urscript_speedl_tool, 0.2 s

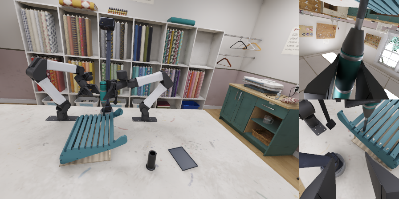R -350 359 907, 68 62 -39, -43 -10 -90, 62. L -258 332 777, -56 10 -82, 83 1 -56, 37. Camera 556, 4 37 93, 99 -11 0

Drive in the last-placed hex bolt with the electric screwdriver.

speedl(in_tool([-0.002, 0.000, 0.000, 0.00, 0.00, 0.00]), a=5) # right
rq_move(44) # right
speedl(in_tool([0.000, -0.001, 0.001, 0.00, 0.00, 0.00]), a=5) # left
rq_move(162) # left
